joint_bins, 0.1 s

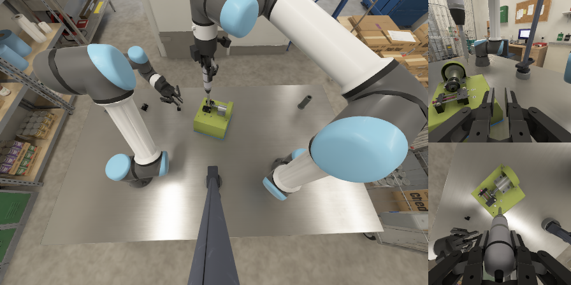R joints 38 5 76 81 90 -80, 385 10 411, -1 1 -100, -88 -48 0, 34. L joints -7 24 99 43 52 5, 420 180 204, -70 -70 -13, -70 71 0, 17. Camera -102 -2 840, 39 -1 -92, -3 -100 0

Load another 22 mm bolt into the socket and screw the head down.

121 119 139 130 128 121 74 128 128 128 128 128 128 49
